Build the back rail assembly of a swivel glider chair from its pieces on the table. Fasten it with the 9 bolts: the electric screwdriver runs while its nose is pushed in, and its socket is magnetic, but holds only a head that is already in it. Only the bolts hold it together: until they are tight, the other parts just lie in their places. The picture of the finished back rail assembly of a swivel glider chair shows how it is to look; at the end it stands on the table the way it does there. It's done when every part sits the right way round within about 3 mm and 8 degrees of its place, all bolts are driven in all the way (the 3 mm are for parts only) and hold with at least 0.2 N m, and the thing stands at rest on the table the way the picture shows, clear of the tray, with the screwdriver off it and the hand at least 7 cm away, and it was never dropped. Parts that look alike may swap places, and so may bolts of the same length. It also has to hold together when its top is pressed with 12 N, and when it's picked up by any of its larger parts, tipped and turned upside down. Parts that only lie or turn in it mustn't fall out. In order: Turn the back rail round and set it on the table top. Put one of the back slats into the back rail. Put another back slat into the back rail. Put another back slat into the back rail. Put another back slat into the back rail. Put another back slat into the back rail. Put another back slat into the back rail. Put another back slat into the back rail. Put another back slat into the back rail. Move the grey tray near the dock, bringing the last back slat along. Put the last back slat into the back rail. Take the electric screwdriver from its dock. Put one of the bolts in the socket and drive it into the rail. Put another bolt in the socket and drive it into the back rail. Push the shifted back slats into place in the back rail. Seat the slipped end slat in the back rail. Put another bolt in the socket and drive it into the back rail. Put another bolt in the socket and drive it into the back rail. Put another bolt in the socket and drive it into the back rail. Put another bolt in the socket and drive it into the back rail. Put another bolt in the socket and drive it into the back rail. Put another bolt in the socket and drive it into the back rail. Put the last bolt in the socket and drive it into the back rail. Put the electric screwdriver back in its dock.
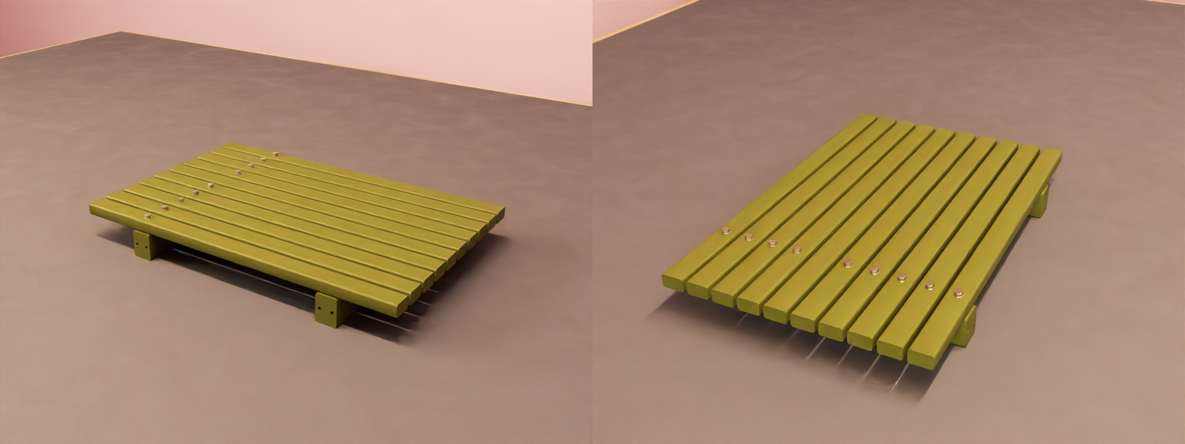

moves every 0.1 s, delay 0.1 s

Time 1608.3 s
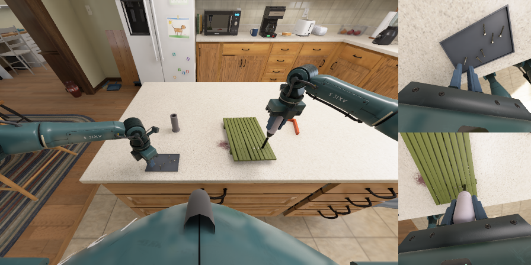C545 R580598354500600502600500503033e617549288 L448634333500600500578499437014e391550292 E500545

hold
hold
hold
hold
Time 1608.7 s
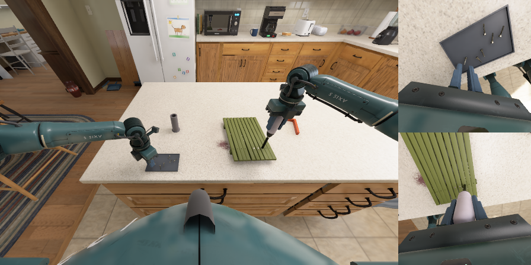C545 R580598354500600502600500503033e617549288 L448634333500600500578499437014e391550292 E500545

hold
hold
hold
hold
